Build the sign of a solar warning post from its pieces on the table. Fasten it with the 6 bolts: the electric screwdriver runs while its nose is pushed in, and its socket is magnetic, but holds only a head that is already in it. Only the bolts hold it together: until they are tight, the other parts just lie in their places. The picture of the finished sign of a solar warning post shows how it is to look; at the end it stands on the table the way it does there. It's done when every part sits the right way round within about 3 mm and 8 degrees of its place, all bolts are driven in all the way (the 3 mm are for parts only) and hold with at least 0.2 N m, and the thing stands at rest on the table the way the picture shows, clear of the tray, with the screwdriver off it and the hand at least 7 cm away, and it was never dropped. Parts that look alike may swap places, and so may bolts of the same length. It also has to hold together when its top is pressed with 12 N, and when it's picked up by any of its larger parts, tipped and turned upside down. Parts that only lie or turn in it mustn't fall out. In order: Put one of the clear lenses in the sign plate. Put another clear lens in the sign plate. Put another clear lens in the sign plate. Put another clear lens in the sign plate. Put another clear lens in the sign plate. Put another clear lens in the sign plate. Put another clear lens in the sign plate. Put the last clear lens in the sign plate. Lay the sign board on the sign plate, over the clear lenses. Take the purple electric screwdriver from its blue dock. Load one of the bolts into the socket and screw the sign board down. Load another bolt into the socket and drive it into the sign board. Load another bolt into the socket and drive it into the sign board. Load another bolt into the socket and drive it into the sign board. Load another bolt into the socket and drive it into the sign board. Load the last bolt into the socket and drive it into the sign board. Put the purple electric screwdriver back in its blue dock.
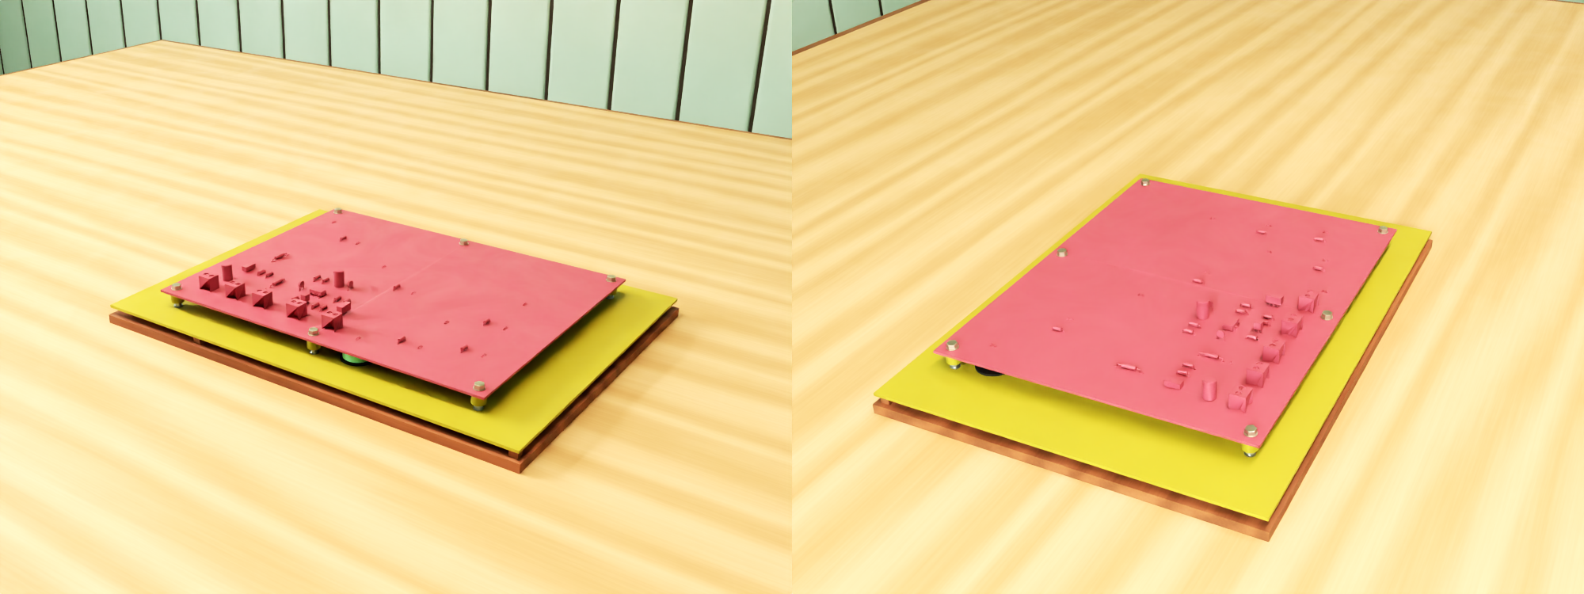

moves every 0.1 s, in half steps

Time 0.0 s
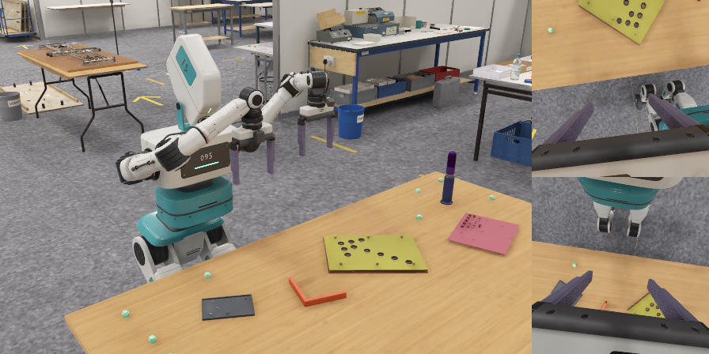C522 R487663651500600500580500561128e428629618 L543664716500600499421500439128e524616786

hold
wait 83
L503502496
L506506494496500500500
L509510491493500499500e501508506
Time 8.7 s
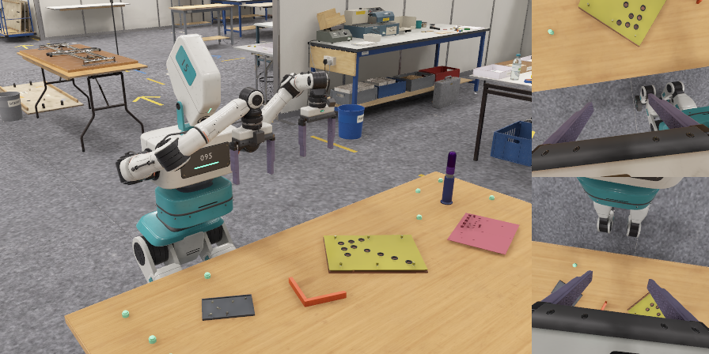C522 R487663651500600500580500561128e428629618 L544665715500600497421498439128e525617786

L511514487493502499500
L514516483490502498500e501508506
L516522480487502498500
L521524475485502497500e506516511
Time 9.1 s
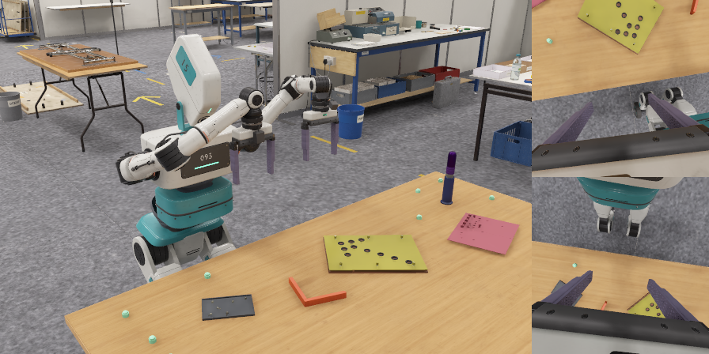C522 R487663651500600500580500561128e428629618 L548669711501599489420495441128e526619787

L523526472483502498500e503514510
L524528469482504496500e504518512
L527532465479504495500e508524511
L529532462478504496500e509526513
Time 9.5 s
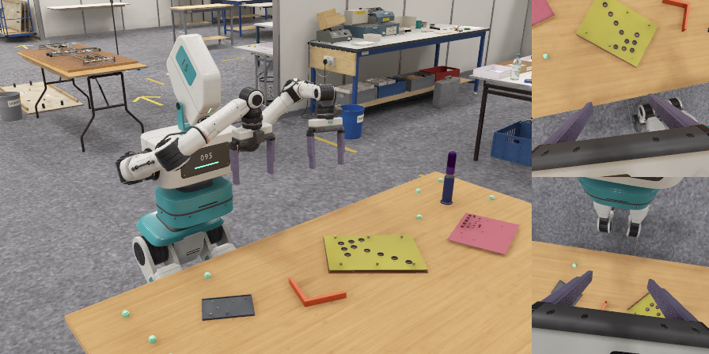C522 R487663651500600500580500561128e428629618 L554676703503597475418488444128e527623790

L529532457477506494500e508528511
L527534454476508493500e508530511
L527534449473508492500e509534513
L526534447470508491500e509536513
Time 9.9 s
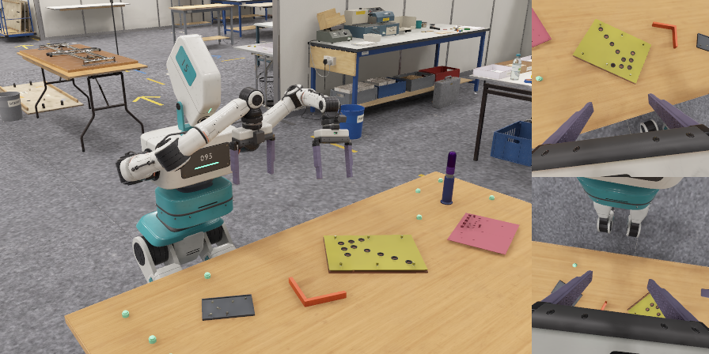C522 R487663651500600500580500561128e428629618 L560684692506590456414482452128e529630792

L522532443469508489500e511536512
L517528439468510487500
L511526435466512487500e511538508
L505516434465514485500
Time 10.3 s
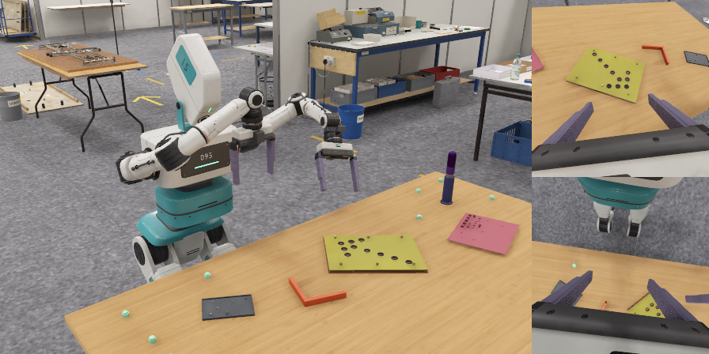C522 R487663651500600500580500561128e428629618 L563690679509575434409480465128e532639794

L504492436464516476500
L505462441461518466500
L504438448459518458500
L501424456458518452500
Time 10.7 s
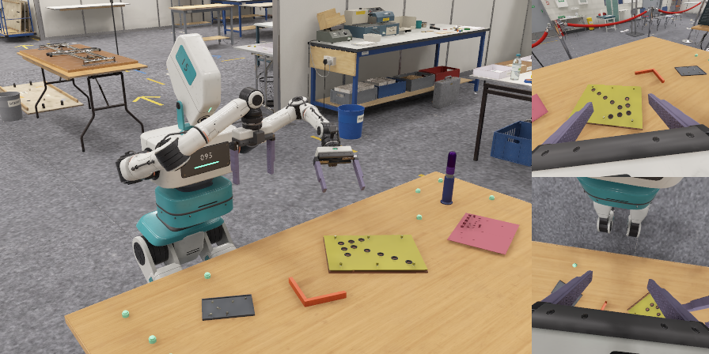C522 R487663651500600500580500561128e428629618 L564680666515549414402499482128e532643795

L498416462459516449500
L493408470458512448500
L484400479456510447500
L477394492454508448500e487504514
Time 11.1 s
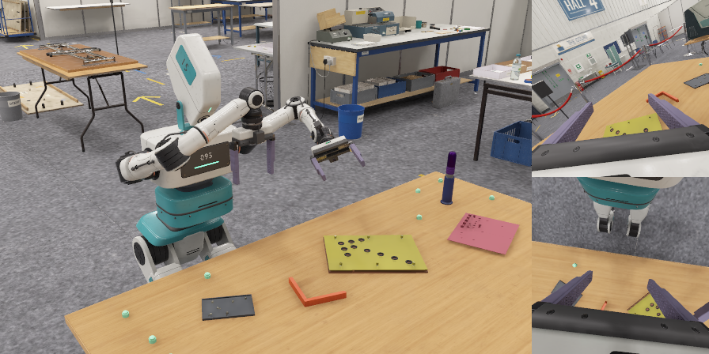C522 R487663651500600500580500560128e428629618 L561659660519511402407534486128e530644798

L473390505453504446500e489510513
L464386513452502440500
L453396509457506437500e504520500
L442426502470512439500
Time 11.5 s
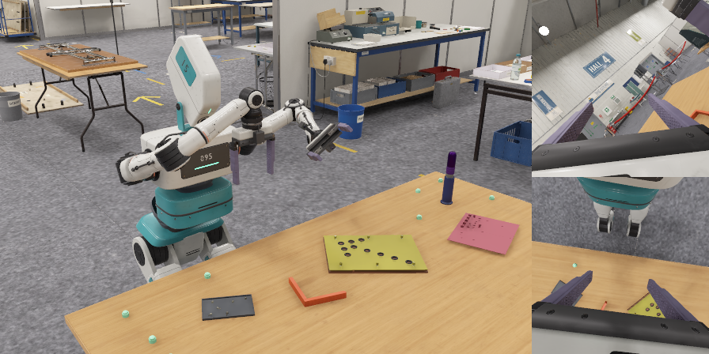C522 R487663651500600500580500560128e428629618 L552636662510472405430566473128e528646800

L436446498476514443500
L426458501479518443500e522524486
L420474502481520444500
L414488505481520444500
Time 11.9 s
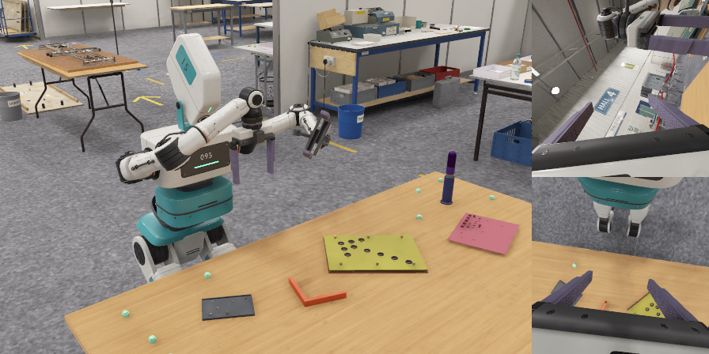C522 R487663651500600500580500561128e428629618 L535628663482459411460586468128e532651797

L410504510484522445500e518524483
L409516512486524444500
L412530513486524444500
L415546514490524447500
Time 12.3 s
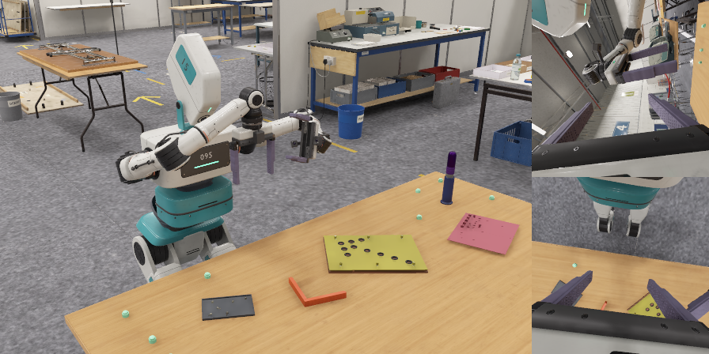C522 R487663651500600500580500561128e428629618 L515633665450464421493592462128e536655793

L421558517493526445500
L429570520495526444500
L436580521496526446500
L439584521492528443500
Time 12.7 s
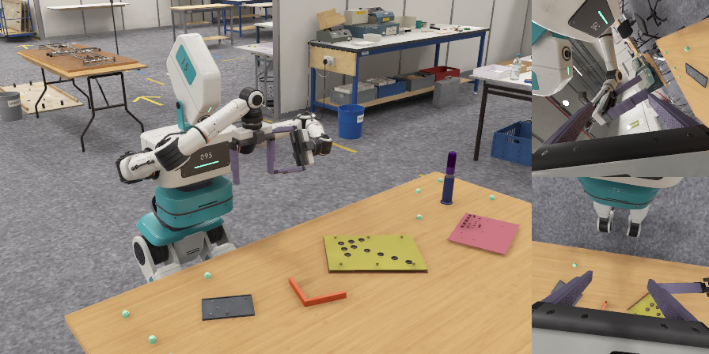C522 R487663651500600500580500561128e428629618 L499649670425487435524586456128e540659789

L443586524486532440500
L447588528482536437500
L459592529481538435500e526516455
Re501502502 L473594526482540437500
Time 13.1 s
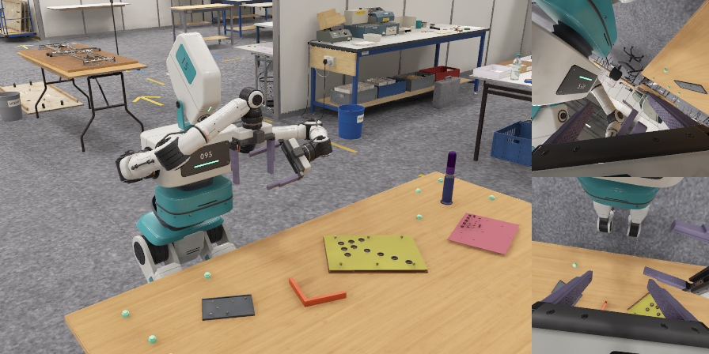C522 R487663651500600500580500560128e428628617 L489669676412520458545561435128e545664781

L490596524483540439500e524504448
Re499504503 L508594519486536440500
L519586515488534440500e518490454
Re501504502 L532582510492534443500
